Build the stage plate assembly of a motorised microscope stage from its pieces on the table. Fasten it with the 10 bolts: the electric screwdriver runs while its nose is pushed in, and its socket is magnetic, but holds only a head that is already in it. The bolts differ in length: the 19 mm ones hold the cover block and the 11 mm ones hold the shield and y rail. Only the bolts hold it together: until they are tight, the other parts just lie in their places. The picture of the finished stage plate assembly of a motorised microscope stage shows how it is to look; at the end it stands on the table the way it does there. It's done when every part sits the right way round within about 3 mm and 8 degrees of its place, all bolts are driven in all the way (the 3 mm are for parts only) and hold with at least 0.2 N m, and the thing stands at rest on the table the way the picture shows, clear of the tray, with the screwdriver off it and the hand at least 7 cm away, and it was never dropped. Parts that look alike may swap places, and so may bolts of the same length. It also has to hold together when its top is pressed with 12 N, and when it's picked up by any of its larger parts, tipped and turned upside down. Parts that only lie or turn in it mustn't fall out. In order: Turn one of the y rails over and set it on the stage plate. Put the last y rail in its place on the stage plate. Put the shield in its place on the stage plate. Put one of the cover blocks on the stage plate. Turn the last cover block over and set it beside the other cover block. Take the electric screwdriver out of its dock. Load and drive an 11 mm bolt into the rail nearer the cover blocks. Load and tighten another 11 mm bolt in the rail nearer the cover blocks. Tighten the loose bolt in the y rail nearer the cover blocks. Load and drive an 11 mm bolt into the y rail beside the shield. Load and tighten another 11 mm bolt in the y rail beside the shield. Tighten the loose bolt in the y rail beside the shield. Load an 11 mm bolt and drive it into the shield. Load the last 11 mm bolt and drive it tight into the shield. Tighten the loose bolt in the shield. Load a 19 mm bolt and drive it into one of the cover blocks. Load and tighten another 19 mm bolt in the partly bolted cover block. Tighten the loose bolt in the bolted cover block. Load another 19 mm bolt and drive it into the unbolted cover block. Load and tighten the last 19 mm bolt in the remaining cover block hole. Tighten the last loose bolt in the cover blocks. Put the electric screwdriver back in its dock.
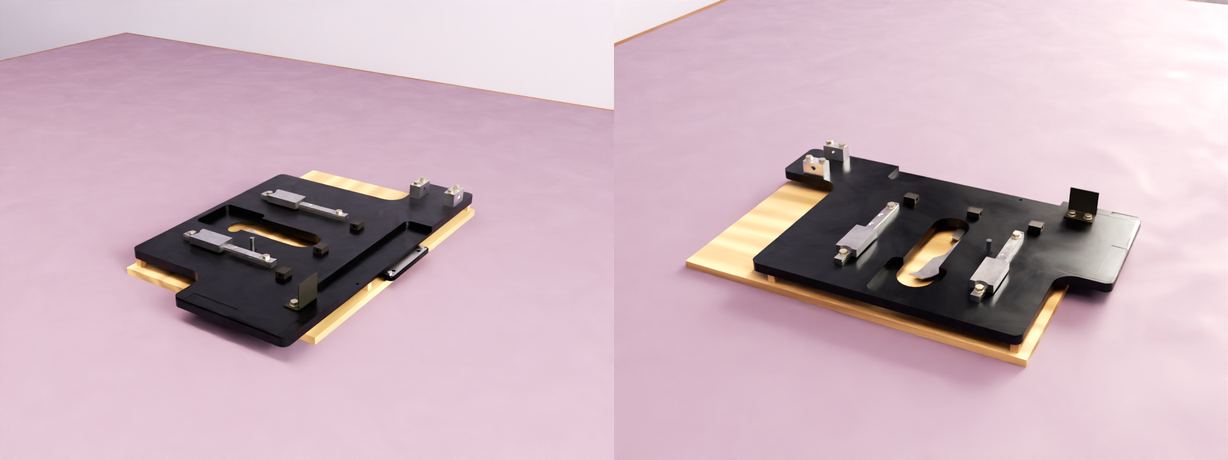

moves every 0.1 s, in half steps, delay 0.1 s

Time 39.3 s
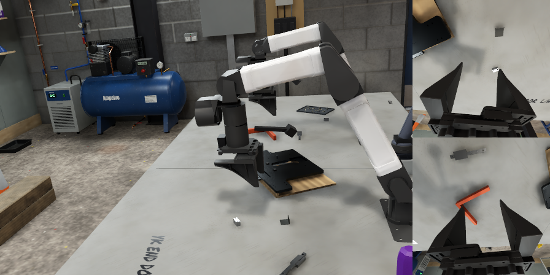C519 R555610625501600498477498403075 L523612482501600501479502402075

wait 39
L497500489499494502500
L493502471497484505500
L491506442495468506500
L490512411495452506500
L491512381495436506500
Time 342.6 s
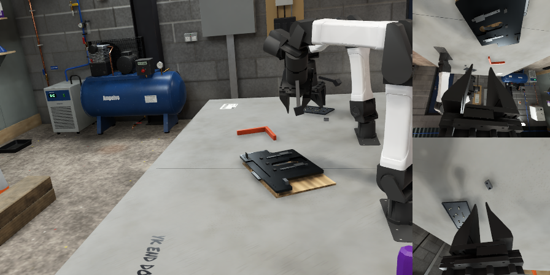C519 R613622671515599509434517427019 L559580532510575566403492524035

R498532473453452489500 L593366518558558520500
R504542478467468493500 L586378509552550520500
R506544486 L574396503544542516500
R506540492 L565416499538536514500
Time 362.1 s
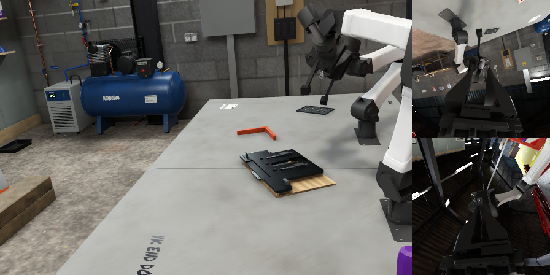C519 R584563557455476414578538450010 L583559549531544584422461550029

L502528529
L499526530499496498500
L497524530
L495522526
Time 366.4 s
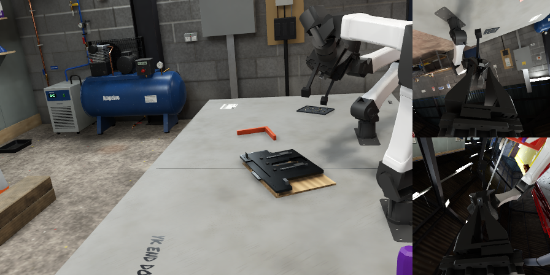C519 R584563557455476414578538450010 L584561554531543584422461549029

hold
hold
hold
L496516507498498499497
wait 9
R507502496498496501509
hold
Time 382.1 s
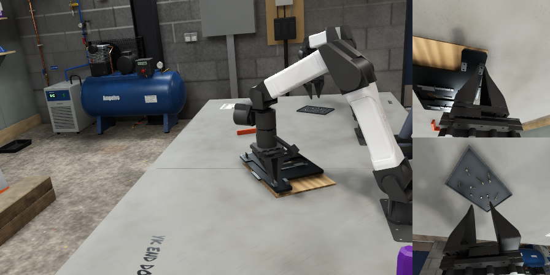C519 R614620711498599511401499485035 L537628509497600502406498467010

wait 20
L499514496
L501518498497502497500
L504520499496500495500
L505524496
L505524496494500493500
hold
hold
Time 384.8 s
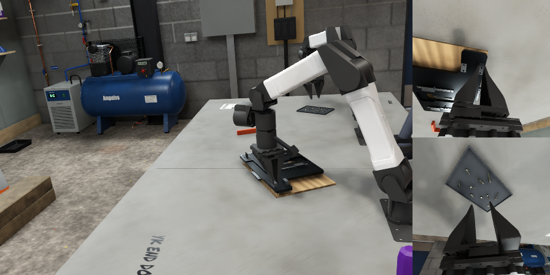C519 R614620711498599511401499485035 L538628509498600501406499467010

L503520497
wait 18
L503516497497500497509
L502506499499500498500
L502500501500500500500
hold
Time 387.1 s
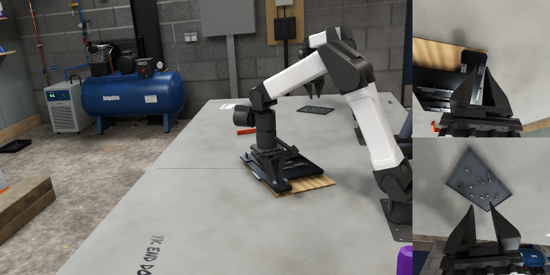C519 R614620712498599511401499485035 L538629509498600501406499467019

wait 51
L500498500
L498478501503500503500
L492450500504498505536
L483424486504490507500
L470402469505478511500
L456402436509460516500
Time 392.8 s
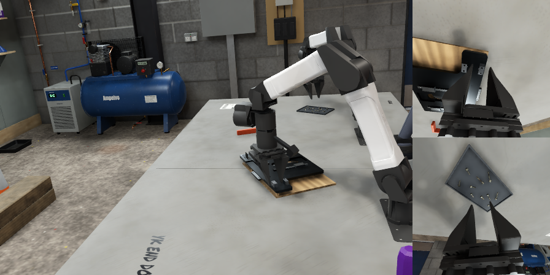C519 R614620712498599511401499485035 L538627508499600501406499467045

L449422394510440520500
L451444364510428520500
L456458353508420520500
L465470350508418520500
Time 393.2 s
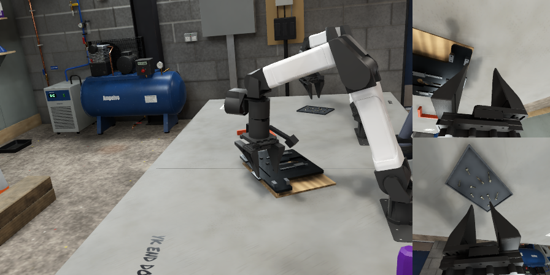C519 R615620712498599511401499485035 L530616498490599505415494448055

L469476355509418522500
L469474355508418527500
L473472354509418529500
L482472349507418531500
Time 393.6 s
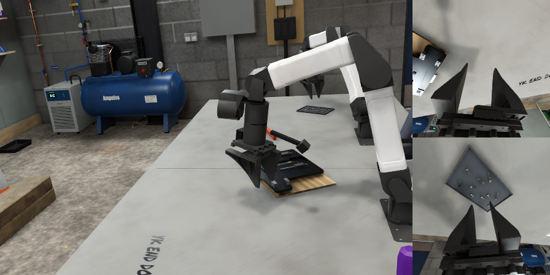C519 R615620712498599511401499485035 L525613476482598503441491420055

L496474347505418532500
L509476343503418532500
L522478343501416531500
L532476344499416532500
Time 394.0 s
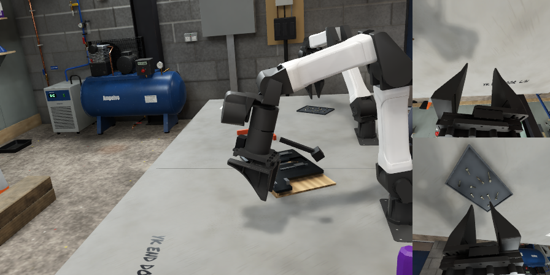C519 R615620712498599511401499485035 L524610453470595497476489403055

L541474346499418532500
L552472348497418532500
L562472352495418533500
L571472362493418533500
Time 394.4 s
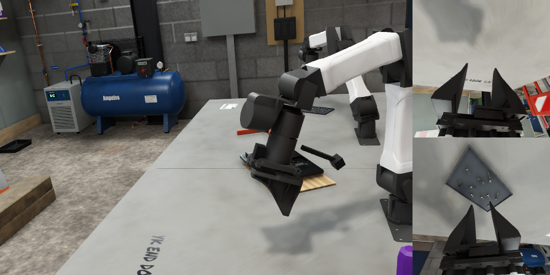C519 R615620712498599511401499485035 L530607431463591484516489402055

L580474371493418531500
L589474379491418532500
L598472383488418531500
L606472389486418531500
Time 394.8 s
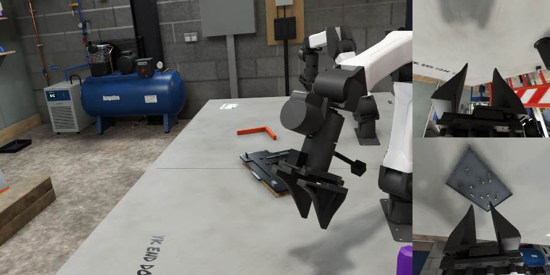C519 R615620712498599511401499485035 L542603411460586467553492416055

L615472396486420529500
L615472405485424527500
L609476413485430525500
L578476414486442523500
